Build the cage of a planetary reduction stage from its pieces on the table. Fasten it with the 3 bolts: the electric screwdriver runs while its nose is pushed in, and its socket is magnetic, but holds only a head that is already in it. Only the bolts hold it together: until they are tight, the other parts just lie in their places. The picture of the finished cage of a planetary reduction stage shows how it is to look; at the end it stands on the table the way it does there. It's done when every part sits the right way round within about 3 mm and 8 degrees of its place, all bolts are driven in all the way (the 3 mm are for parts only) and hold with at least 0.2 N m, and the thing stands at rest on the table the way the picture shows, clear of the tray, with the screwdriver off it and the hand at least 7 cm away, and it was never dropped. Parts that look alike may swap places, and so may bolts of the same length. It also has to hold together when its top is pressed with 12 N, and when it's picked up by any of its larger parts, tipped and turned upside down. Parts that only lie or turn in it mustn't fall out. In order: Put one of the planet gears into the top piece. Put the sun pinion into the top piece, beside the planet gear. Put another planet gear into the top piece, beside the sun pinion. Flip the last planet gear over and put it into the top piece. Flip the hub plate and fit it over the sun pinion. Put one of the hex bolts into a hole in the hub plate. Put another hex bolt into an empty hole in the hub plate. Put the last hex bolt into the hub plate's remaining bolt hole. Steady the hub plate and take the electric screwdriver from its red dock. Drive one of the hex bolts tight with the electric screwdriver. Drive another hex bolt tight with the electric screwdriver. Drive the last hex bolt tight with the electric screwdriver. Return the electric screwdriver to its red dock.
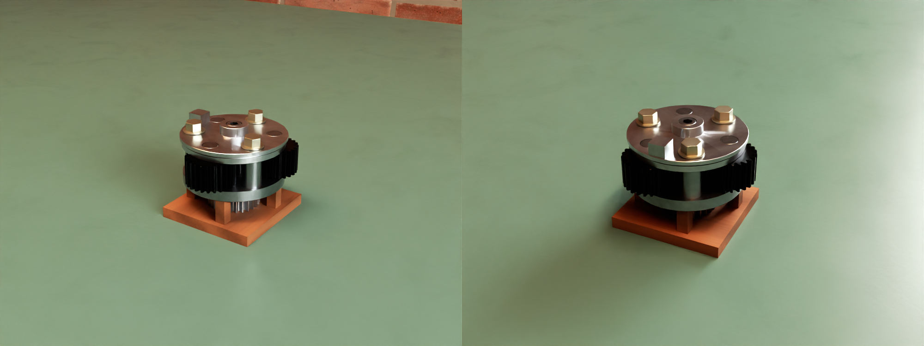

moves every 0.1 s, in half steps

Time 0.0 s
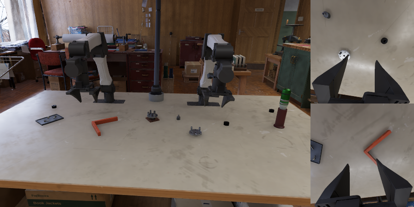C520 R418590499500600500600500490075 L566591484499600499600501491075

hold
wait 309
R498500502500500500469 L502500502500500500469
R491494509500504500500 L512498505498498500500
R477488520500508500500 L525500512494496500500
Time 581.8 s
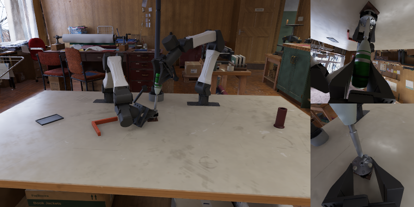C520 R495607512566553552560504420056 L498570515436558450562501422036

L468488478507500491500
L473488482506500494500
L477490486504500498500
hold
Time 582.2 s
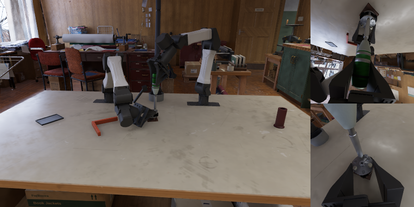C520 R495607512566553552560504420056 L495570513441566453562501422036

L485488491498500504500
hold
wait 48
L496498498500500502500
L504508506504500498500
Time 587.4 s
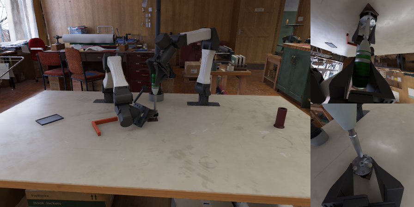C520 R495607512566553552560504420056 L495571512442567454562501422036

L513518511506500494500
L521528516509500487500
L528534520511500485500
L532540524513498483500
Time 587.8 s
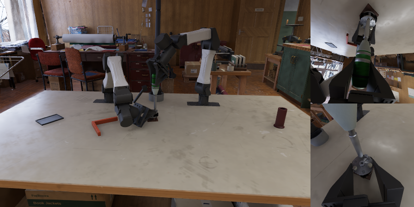C520 R495607512566553552560504420056 L495571513442567454562500422036

L536544525515500481500
L540546527516500477500
L540544529
L540544527
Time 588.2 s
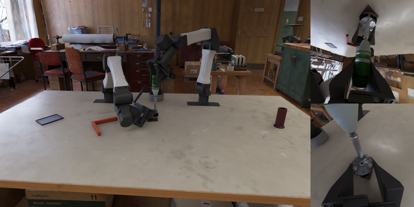C520 R495607512566553552560504420056 L495573513442568455562501422036

hold
hold
L540542529
L540544529
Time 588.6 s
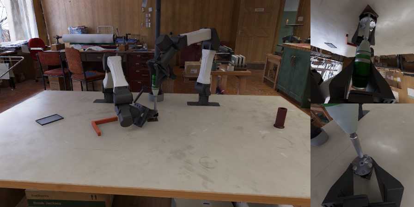C520 R495607512566553552560504420056 L495573513442568454562501422036

hold
L540544527
hold
hold
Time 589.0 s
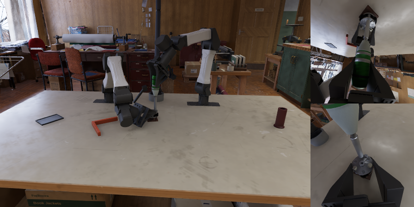C520 R495607512566553552560504420056 L495573513442568454562501422036

L540544527
hold
L540544529
L540544529
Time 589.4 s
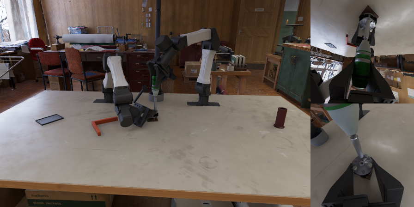C520 R495607512566553552560504420056 L495573513442568454562501422036

L540546527
L540546527516500477500
hold
L540544529
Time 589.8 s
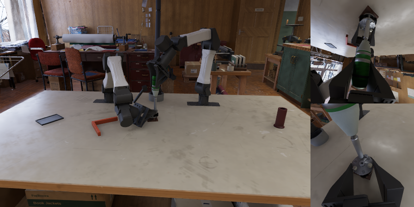C520 R495607512566553552560504420056 L495574513442568454562501422036

hold
L540546527
hold
hold
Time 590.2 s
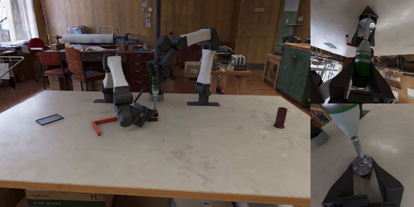C520 R495607512566553552560504420056 L495574513442568454562501422036

hold
hold
hold
hold
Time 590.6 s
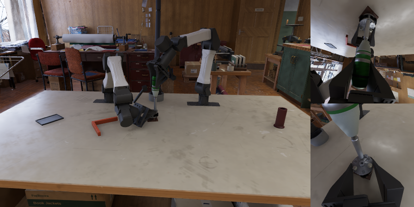C520 R495607512566553552560504420056 L495574513442568454562501422036

hold
hold
hold
hold
